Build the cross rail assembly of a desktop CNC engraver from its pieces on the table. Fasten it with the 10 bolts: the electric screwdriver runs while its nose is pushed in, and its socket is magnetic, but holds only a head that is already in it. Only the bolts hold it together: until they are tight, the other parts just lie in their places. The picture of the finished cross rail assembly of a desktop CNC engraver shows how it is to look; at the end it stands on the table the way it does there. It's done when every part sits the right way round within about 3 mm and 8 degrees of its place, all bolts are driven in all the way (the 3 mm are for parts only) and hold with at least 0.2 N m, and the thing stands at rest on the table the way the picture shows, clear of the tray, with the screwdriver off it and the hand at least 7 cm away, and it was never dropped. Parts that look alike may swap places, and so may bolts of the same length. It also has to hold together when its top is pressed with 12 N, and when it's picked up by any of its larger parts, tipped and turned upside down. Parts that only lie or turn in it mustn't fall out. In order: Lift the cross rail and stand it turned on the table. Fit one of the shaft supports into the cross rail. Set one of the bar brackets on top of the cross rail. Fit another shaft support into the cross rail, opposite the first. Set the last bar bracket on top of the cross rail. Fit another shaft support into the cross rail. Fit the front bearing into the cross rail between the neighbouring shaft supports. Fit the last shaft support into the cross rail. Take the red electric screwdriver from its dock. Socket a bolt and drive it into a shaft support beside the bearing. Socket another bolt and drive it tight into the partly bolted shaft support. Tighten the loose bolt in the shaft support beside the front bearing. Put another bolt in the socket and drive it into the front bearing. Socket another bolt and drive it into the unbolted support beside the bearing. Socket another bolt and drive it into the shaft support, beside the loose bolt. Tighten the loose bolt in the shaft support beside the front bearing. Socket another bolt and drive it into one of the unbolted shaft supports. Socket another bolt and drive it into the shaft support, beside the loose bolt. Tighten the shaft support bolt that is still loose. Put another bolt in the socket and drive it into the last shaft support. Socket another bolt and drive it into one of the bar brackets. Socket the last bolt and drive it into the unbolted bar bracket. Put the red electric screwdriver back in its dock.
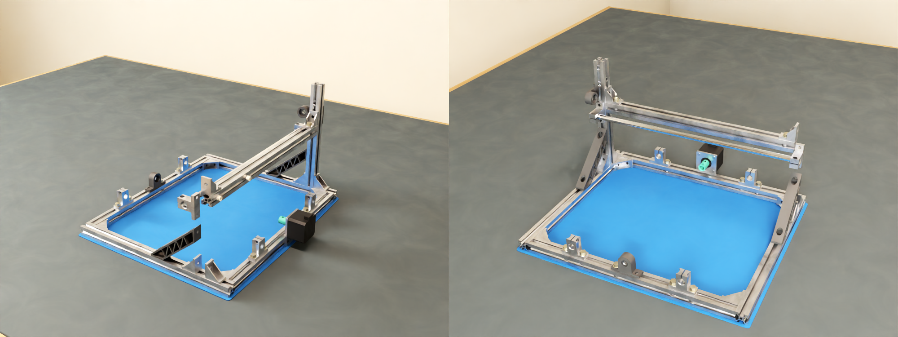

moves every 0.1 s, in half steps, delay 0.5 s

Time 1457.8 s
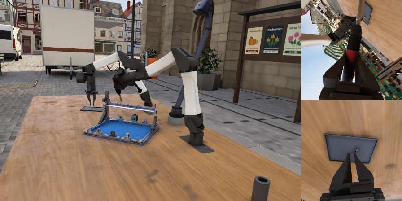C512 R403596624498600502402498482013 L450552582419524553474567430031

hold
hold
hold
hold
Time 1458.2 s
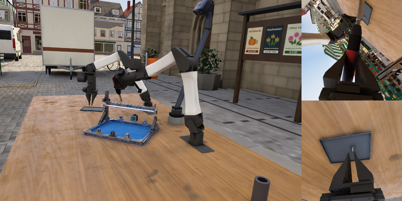C512 R400595626497600500400497507013 L450552582419524553474567430031

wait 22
R500496500
R500508498500500500500
R502520498500500498500
R503532495
R505540495502500498500
R505542495
R505538495501500496500
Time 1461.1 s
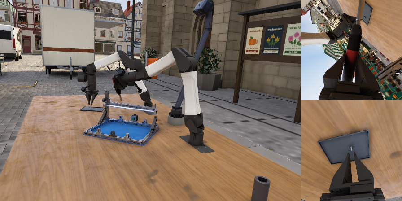C512 R400595626497600500401497510013 L450552582419524553474567430031

R504530497
hold
hold
R504512497500500498487
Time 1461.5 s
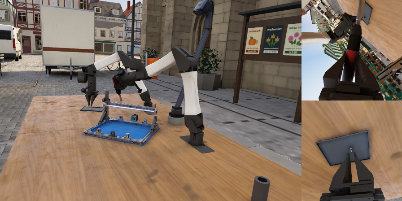C512 R400599625496600500401496510013 L450552582419524553474567430031

hold
hold
hold
hold
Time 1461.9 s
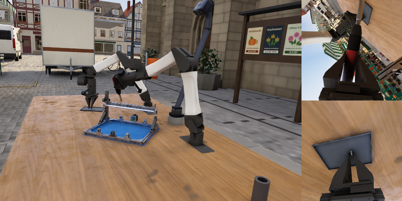C512 R400601625497600500401497510013 L450552582419524553474567430031

hold
hold
hold
hold
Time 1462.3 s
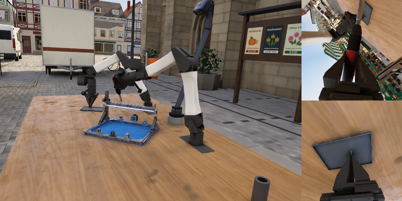C512 R400601625497600500401497510002 L450552582419524553474567430031

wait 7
R500504498500500500500
R496494499
R494482499500500502500
R492470500499500504500
R492464502
R498458500497500505500
R510464500494498501500
R523474502491498496500
R539486502486496493500
R560498502480496490500
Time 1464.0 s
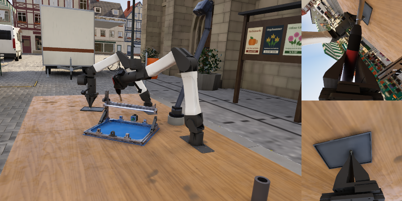C512 R400600625497600500401497510002 L450552582419524553474567430031

R581504498473496485500
R596506493466494482500
R602502488460496486500
R605496485457496488500
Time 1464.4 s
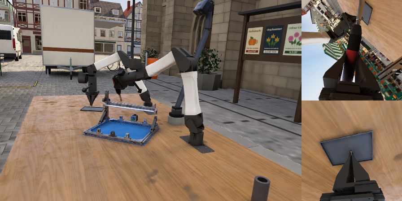C512 R403596626500600495400500509002 L450552582419524553474567430031

R607490482455500491500
R602484479456502493500
R595480475454504497500
R590478470455506499500
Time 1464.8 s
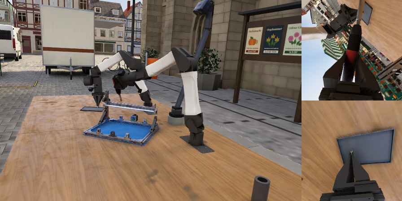C512 R418598625510597478401511505002 L450552582419524553474567430031

R587474466453508501500
R581472465456510503500
R572468465456514505500
R564466465458516506500
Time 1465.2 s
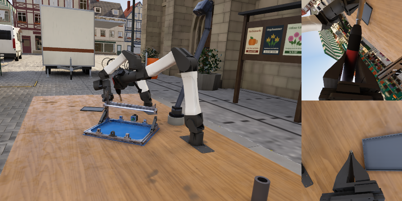C512 R435597622515587454402518502002 L450552582419524553474567430031

R552464465463516508500
R538462466471514508500
R524466469480508504500
R515472473
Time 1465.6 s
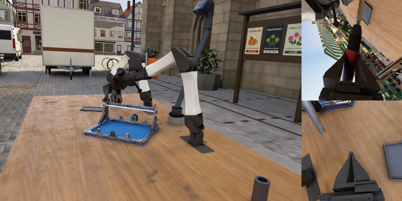C512 R449593617512573432402518502002 L450552582419524553474567430031

R508480480
hold
hold
hold
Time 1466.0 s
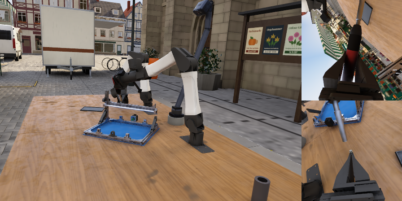C512 R456588612505561421401515506002 L450552582419524553474567430031

hold
hold
hold
hold
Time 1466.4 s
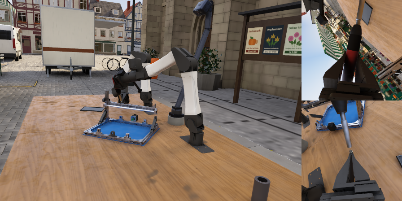C512 R457586609504559419401515506002 L450552582419524553474567430031

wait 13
R502492491
R502488489
R500486490 L492418510
R496484493498502500500 L492420510
R496484493 L492424510518500519500
R494484493496502501500 L494430511516502517500
R498488492 L497430513518502517500
R500492492496502501500 L499428516518504517500
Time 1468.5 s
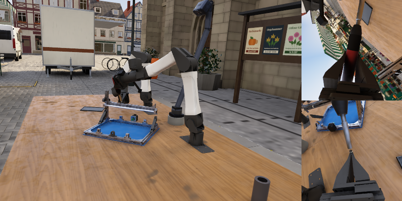C512 R457585608504559419401515506002 L450552582419524553474567430031

R500494490 L502424520520504516500
R502494487 L502422522520506518500
R502492487494502499500 L503424524520506516500
R502490489 L505428525
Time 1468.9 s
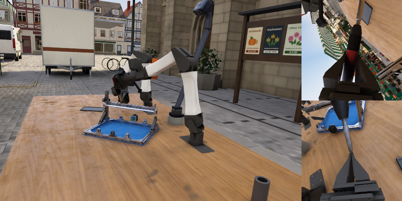C512 R457584607504558419401515507002 L450552583419524553474567430031

R500486490498502498500 L505434525519508514500
R498482492504500497500 L507440525519508513500
R498480492508500498500 L507442525
R498480492510498500500
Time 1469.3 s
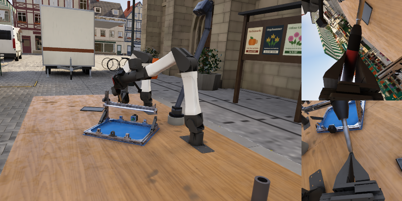C512 R457584607503559419401514507002 L450552583419524553473566430031

R496480493510498500500
R496480493510500500500
R496480493510500498500
R498480492508500498500
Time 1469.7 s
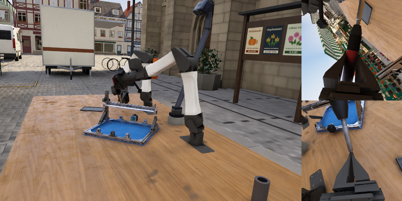C512 R457584607504562422401515507002 L450552583419524553473566430031

R498480490504500499500
R498480490
hold
hold
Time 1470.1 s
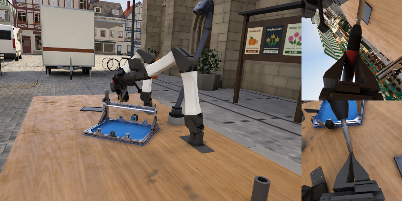C512 R457583607504570429401514507002 L450552582419524553473566430031

hold
hold
hold
hold
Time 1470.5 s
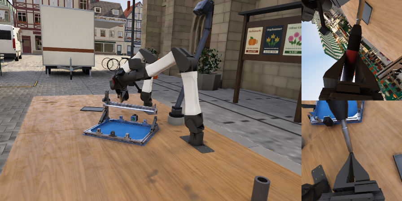C512 R457583607505573432401513507002 L450552582419524553473566430031

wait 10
L507446525517508511500
R497476486490502500500 L511464526512510508500
R496472482484504501500 L517488525506512501500
R495460476478506502500 L531518531501516494500
R494448469470508502500 L546552536495520485500
R490438463464510503500 L559578539491524475500
R488432462460510502500 L568596541486528470500
R489438466464510503500 L561586539489526474500
R488450472472508504500 L548568535492522479500
R489458478478508502500 L537542531497518486500
R493468483482506502500 L526516529503514493500
R494480489488502502500 L513486524506510501500
R494488493494502501500 L502460518512506508500
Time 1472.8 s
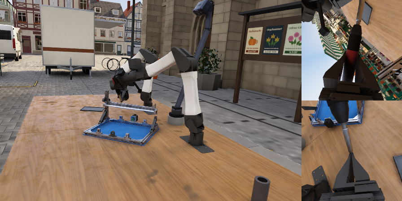C512 R457582606505572431401514507002 L451553583419524554473566430031

R497490495 L499452516512506510500
R497490495494500501500 L502452518513506512500
L502452518
hold
